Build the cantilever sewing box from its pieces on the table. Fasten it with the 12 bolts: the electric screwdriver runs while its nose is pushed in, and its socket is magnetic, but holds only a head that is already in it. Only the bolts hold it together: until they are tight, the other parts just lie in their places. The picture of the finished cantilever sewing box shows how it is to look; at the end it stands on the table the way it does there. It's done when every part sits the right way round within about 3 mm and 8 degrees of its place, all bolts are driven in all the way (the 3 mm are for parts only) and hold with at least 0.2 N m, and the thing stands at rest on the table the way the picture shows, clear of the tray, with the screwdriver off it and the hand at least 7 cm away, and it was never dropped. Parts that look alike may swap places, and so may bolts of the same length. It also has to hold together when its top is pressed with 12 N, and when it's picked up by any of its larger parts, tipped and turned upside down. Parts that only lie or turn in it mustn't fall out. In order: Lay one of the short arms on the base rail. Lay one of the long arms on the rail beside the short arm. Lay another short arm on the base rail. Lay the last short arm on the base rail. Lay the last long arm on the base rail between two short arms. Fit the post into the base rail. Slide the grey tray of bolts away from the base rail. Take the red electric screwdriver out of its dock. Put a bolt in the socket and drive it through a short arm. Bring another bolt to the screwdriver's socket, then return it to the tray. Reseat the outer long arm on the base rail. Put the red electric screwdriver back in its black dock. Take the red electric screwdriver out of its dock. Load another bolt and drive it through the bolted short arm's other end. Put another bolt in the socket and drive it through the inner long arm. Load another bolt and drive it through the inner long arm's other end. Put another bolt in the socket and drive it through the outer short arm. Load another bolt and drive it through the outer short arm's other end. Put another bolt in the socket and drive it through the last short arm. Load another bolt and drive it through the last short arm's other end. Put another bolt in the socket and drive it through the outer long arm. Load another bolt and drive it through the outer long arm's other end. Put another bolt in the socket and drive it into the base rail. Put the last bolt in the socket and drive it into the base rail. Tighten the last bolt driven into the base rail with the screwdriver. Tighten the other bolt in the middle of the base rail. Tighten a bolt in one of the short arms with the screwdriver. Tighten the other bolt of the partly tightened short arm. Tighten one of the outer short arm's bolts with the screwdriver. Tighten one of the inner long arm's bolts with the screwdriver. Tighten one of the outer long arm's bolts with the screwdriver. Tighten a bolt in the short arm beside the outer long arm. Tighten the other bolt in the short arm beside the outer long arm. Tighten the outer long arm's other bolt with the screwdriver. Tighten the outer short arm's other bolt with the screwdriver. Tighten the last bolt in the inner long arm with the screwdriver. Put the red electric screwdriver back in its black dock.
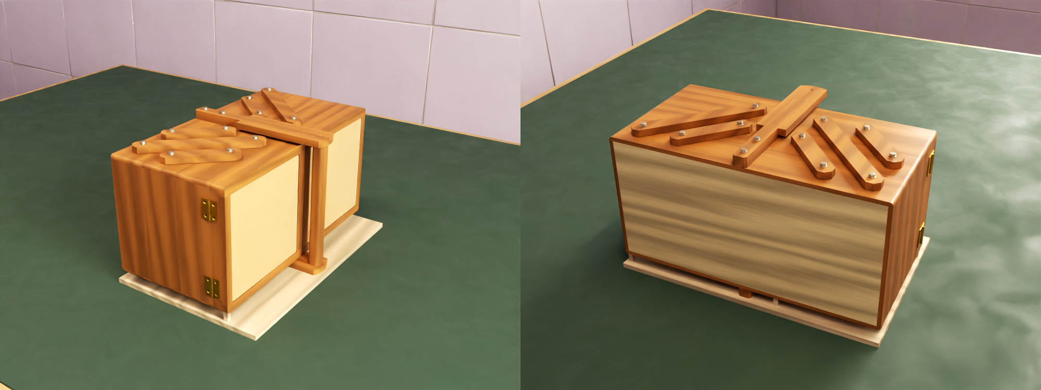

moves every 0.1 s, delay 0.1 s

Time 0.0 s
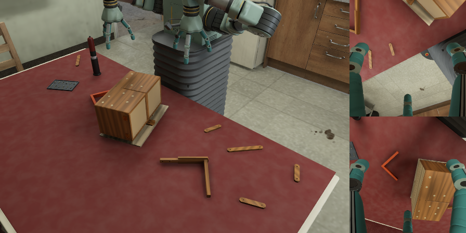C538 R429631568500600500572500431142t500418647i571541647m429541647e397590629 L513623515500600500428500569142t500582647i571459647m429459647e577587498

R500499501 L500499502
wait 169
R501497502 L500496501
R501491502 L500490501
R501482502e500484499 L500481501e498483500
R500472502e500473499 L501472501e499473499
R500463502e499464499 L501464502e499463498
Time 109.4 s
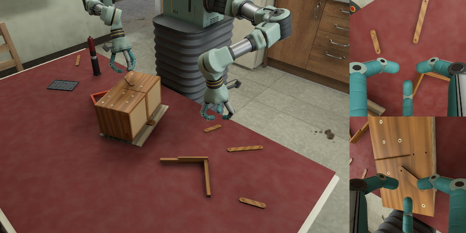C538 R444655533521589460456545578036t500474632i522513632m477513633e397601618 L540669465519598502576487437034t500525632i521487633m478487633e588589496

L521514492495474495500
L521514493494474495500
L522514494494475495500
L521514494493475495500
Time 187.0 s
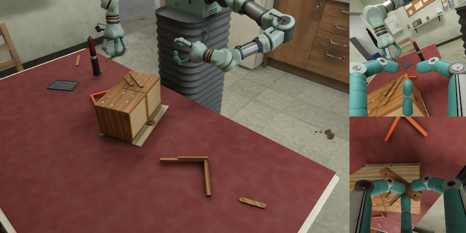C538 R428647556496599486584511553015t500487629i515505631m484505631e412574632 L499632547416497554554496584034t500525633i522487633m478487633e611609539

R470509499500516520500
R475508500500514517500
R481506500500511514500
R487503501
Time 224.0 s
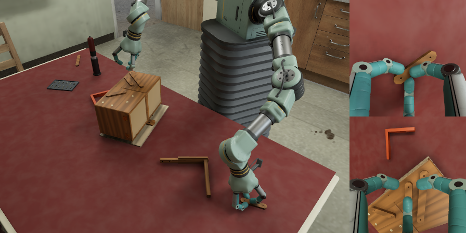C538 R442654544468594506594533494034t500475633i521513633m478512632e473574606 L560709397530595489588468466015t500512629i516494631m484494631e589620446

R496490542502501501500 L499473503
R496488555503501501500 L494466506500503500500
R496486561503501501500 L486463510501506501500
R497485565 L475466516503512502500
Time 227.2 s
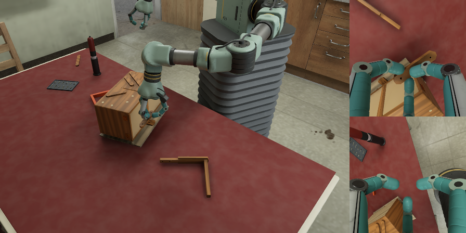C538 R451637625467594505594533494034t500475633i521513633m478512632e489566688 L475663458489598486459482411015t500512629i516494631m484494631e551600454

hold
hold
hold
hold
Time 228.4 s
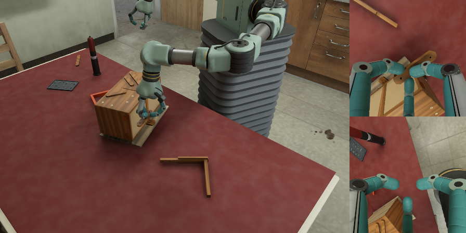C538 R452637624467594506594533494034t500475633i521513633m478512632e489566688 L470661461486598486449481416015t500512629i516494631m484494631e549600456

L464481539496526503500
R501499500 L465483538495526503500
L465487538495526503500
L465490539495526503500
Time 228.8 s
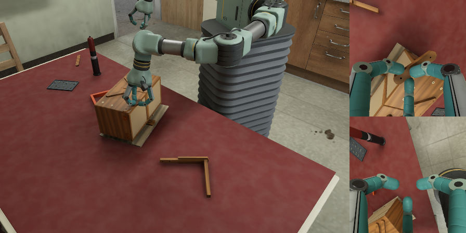C538 R452637624467594505594533494034t500475633i521513633m478512632e489567688 L457656474479597487427475436015t500512629i516494631m484494631e538596463

L466493539495526503500
L469495538495525503500
L474497532495521503500
L481498524496516503500
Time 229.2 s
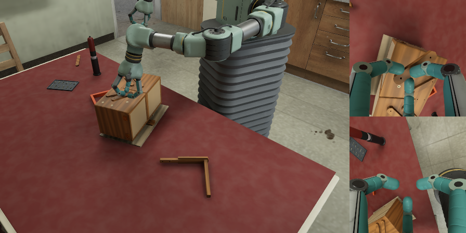C538 R451637624467594505594533494034t500475633i521513633m478512632e489567688 L448654485473596488415471455015t500512629i516494631m484494631e532595469

L489499515497510502500
hold
L499499503
hold
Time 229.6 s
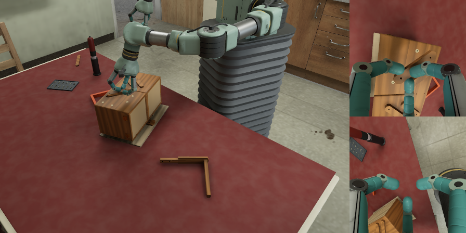C538 R451637624467594505594533494034t500475633i521513633m478512632e489567688 L444654490470595488412468466015t500512629i516494631m484494631e529595473

hold
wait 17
L502503500
L502510499
L501520498
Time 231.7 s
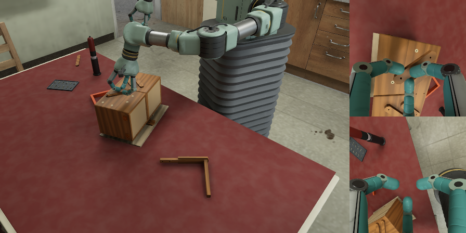C538 R451637624467594505594533494034t500475633i521513633m478512632e489567688 L444654490470595488412468466015t500512629i516494631m484494631e528596473

L501528497500501500500
L501529497
L501526498
L502518499
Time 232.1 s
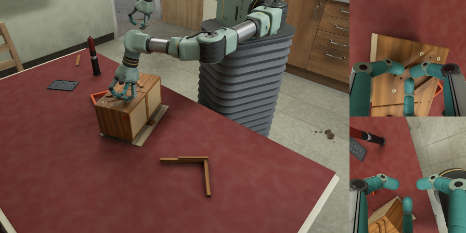C538 R451637624467594505594533494034t500475633i521513633m478512632e489567688 L444662489470595489411468467015t500512629i516494631m484494631e528600473

L502512500
L503506500
hold
hold
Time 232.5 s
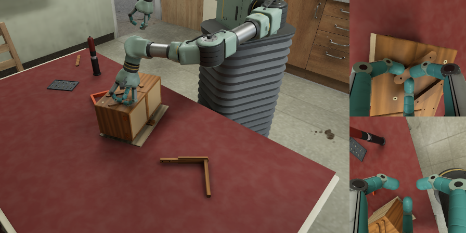C538 R451637624467594505594533494034t500475633i521513633m478512632e489567688 L444667489470595489411468467015t500512629i516494631m484494631e529603474

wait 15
Lt500501500i494500497m506500497
Lt500505502i499498500m502498500
L501499500t500508503i502496501m498496501
Lt500508503i503495502m497495502
Li503496502
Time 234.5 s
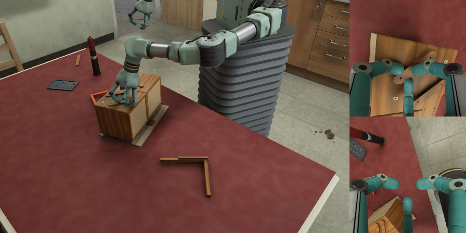C538 R451637624467594505594533494034t500475633i521513633m478512632e489567688 L444666489470595489411468467021t500519632i516492631m484492631e529603474

Lt500504501i504495502m495495502
Li505495502m495495502
Lm495495502
Li505496502m495496502
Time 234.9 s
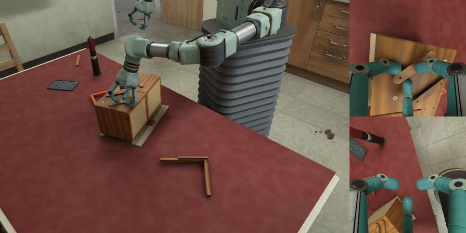C538 R451637624467594505594533494034t500475633i521513633m478512632e489567688 L444666489470595489411468467028t500523633i519489632m481489632e529603474

hold
hold
Lm497498502
hold
hold
Li502498502m497498503
Lm498498503
hold
Li502499502m498499503
Li501499502
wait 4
Lm498499501
Li500499501
hold
hold
hold
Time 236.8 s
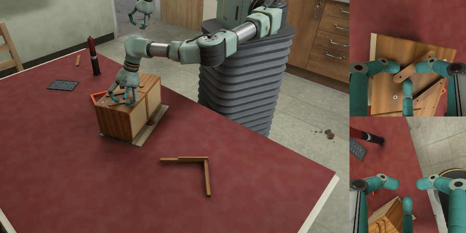C538 R451637624467594505594533494034t500475633i521513633m478512632e489567688 L444666489470595489411468467030t500523633i520488633m480488632e529603474

hold
Li500499500
hold
hold
hold
hold
Lm499499501
Li499500500
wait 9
Lm499499502
hold
Li500499501
hold
Lm499498502
hold
hold
hold
hold
hold
hold
Lm499499501
hold
hold
hold
hold
hold
Li501500500
hold
hold
hold
hold
R500498501500501500500 L501500499i501499501m499498502
R498499505500504500500 L501497499
R493499510500508500500 L501489499t500501500i502498501m497497502
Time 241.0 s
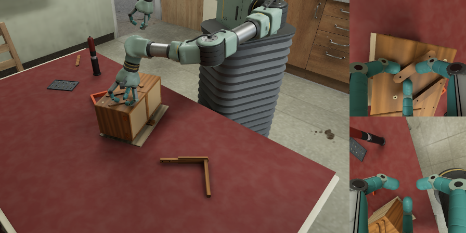C538 R451637624467594505594533494034t500475633i521513633m478512632e489567688 L444666489470595489411468467030t500523633i520488632m480488632e529603474

R488499516499514501500 L501476499
R483498522499520501500 L501466499t500502500i501499500
R480498527499524502500 L502464499t500501500m500501499
R478498530499526502500 L502470500
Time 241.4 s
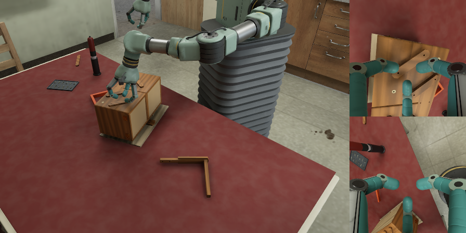C538 R447637629468594509592533480034t500475633i521513633m478512632e489567689 L444660489470595489411468467035t500525633i522487633m478486634e529600473

R477498532499526502500
R477498534499527501500 Li500501499
R478499535499527501500
R479499535499527501500
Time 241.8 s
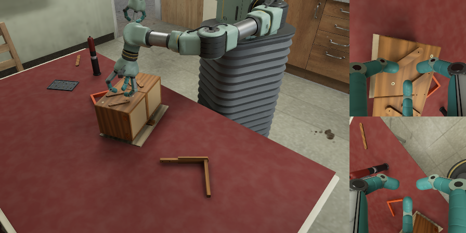C538 R441637639470594516583534456034t500475633i521513633m478512632e490569691 L444654489470595489411468467034t500525633i522487633m478487633e529596473

R480498536499527501500e499509502
R482498536500527501500
R484498536500527501500
R485499536500527501500
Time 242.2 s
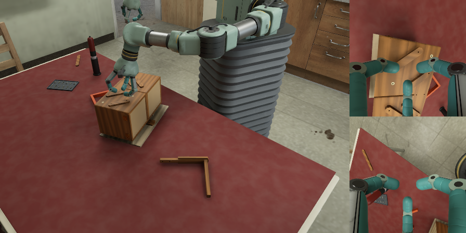C538 R434637651476594523567534434034t500475633i521513633m478512632e491571693 L444654489470595489411468467034t500525633i522488632m478487633e529596473

R486499536500528500500 L502498499
R487500536499528500500
R488500536500528500500
R490500536500527500500
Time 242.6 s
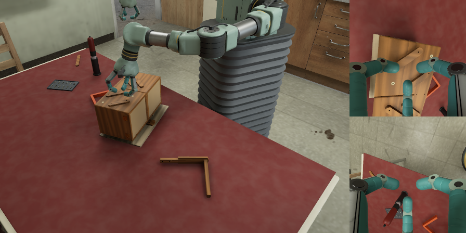C538 R430637662483594528546533417034t500475633i521513633m478512632e491573693 L444654489470595489411468467034t500525633i522488632m478487633e529596473

R491500537500527500500
R491500537500527500500
R492501537500527500500
R492502536500527500500
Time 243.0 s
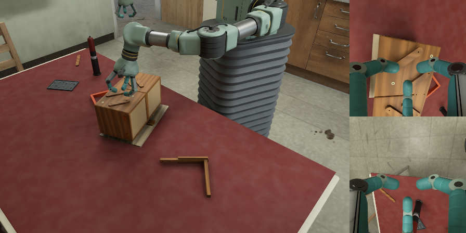C538 R427638673492595532521533408034t500475633i521513633m478512632e491574693 L444654489470595489411468467034t500525633i522488632m478487633e529595473

R493502535500527500500
R494501534500527500500
R495500534500526500500
R497499531501524500500
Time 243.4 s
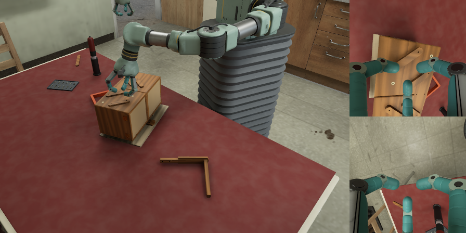C538 R425639684501595532495532405034t500475633i521513633m478512632e490576692 L444654489470595489411468467034t500525633i522488632m478487633e529595473

R498499525501519500500
R499499517501513500500
R500499510500508500500
R501498505500504500500
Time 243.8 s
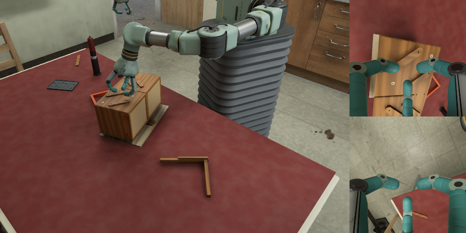C538 R424639691508595532477533408034t500475633i521513633m478512632e488576691 L444654489470595489411468467034t500525633i522488632m478487633e529595473

hold
R502498500
L502499500
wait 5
B500500505
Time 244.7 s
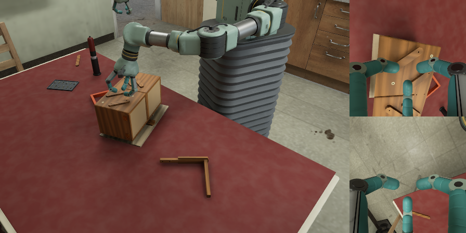C538 R424640692509595531474533409034t500475633i521513633m478512632e488577690 L444654489470595489411468467034t500525633i522488632m478487633e529596473

B500500516
B500500533
B500500549
B500500562
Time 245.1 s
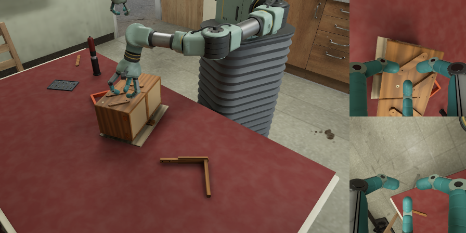C538 R418640683507595532480532408034t500475633i521513633m478512632e480577682 L450654481471595487413468462034t500525633i522488632m478487633e538596468

B500500570
B500500575
B500500575
B500500571
